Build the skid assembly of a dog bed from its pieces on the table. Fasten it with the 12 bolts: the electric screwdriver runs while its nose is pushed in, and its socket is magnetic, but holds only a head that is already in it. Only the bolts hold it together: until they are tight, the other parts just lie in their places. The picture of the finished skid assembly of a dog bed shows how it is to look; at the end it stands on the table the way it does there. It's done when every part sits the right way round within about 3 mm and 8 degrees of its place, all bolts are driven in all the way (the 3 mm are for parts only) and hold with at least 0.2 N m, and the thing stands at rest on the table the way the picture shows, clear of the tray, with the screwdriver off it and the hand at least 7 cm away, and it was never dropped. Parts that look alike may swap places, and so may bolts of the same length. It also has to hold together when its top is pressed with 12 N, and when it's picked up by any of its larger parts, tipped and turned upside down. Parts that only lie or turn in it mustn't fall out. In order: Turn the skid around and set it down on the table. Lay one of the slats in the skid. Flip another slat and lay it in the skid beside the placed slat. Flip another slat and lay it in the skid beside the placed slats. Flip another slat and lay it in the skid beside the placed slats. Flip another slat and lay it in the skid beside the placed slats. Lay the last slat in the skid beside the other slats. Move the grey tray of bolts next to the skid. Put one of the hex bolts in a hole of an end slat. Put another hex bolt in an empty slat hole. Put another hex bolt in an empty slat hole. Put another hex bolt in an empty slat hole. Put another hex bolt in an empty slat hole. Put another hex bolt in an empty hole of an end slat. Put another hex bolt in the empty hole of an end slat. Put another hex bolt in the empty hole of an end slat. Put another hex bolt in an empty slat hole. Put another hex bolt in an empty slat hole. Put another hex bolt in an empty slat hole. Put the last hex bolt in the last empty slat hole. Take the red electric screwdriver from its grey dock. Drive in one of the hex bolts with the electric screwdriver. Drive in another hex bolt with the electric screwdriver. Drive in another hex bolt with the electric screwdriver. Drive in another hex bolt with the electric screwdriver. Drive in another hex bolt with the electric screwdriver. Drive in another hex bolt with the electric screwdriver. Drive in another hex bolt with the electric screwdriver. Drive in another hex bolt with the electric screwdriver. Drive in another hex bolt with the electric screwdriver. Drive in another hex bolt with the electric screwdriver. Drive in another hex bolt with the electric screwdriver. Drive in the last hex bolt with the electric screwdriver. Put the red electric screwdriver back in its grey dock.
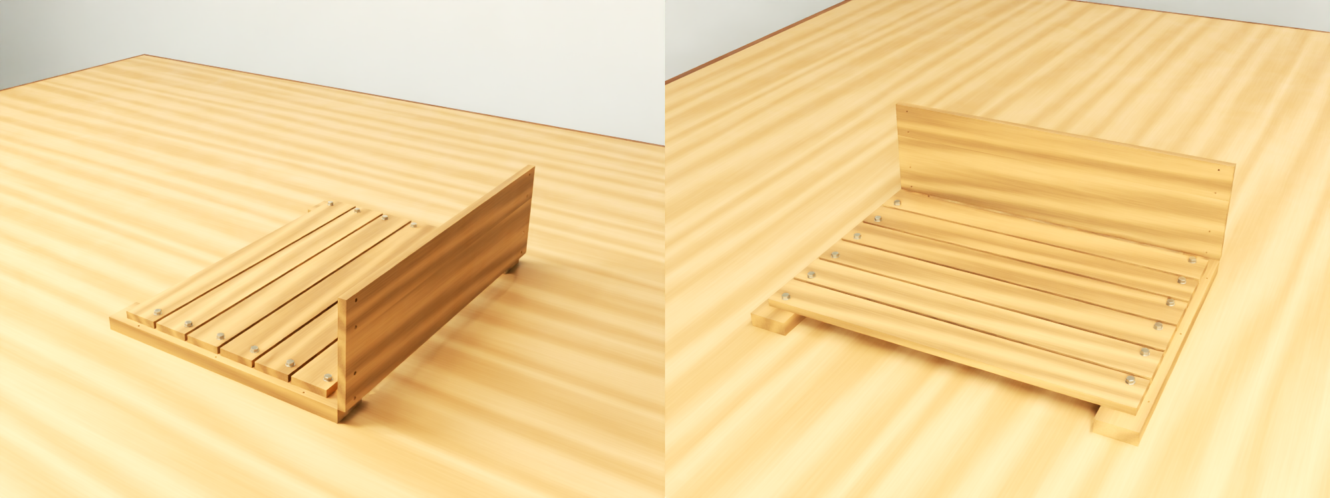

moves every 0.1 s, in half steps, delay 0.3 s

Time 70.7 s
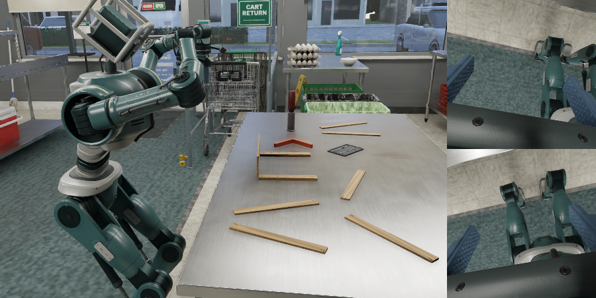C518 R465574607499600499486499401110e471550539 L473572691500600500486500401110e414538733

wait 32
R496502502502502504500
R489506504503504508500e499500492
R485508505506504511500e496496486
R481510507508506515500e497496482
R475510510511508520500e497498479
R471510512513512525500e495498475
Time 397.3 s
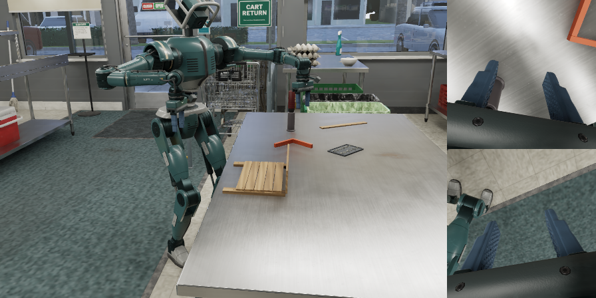C518 R446617675499600500468499405056e371562687 L597618770505600495424500434056e573561844

L548510502497466495500
L544510514497466495500
L537510524497466495500
L534510534497466495500
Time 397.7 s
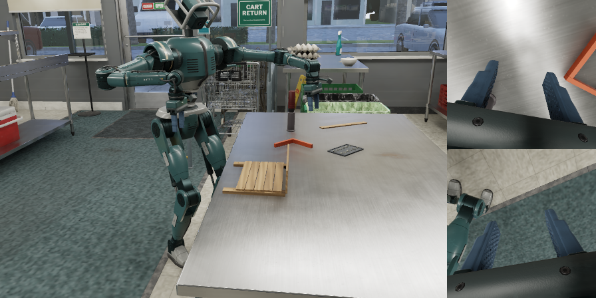C518 R446616675499600500468500405056e371562687 L610621767509599494445500416056e574562838

L530510545500464494500
L527510552500464494500
L522510561500466494500
L517508570500466494500
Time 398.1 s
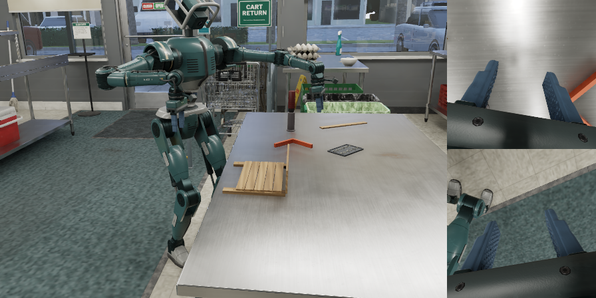C518 R446617675499600500468500405056e371562687 L619623773515599495469500405056e573562841

L515508574500466494500
L515510571500466494500
L515512571501466496500e489488538
L515516574501466496500
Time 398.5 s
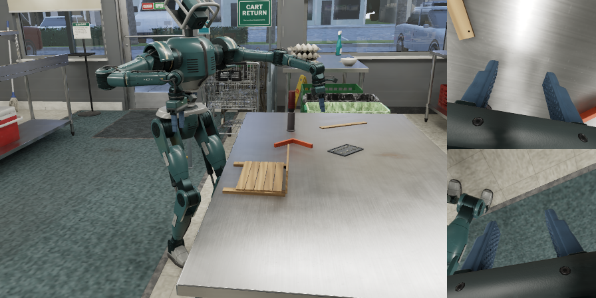C518 R446617675499600500468500405056e371562687 L623625787519598500496501400056e571562851

L518528568501468496500
L516544558501472496500
L510556538500482497500
L504562517500492500500
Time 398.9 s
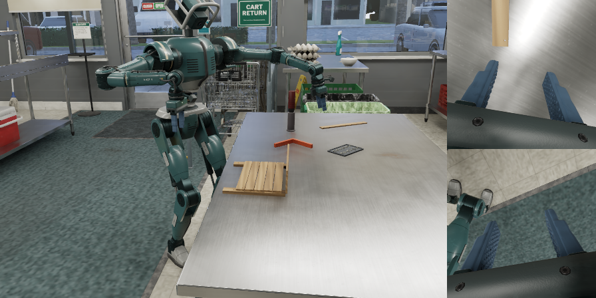C518 R446617675499600500468500405056e371562687 L627628803523597506522501403056e569560859

L500560503
L500550500
L500528500
hold
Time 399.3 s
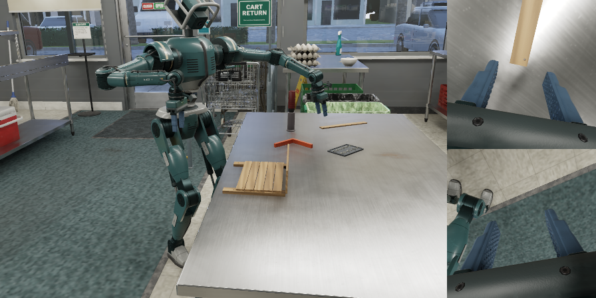C518 R446617675499600500468500405056e371562687 L629641810523597509534500406056e569564858

L500500500
hold
hold
hold
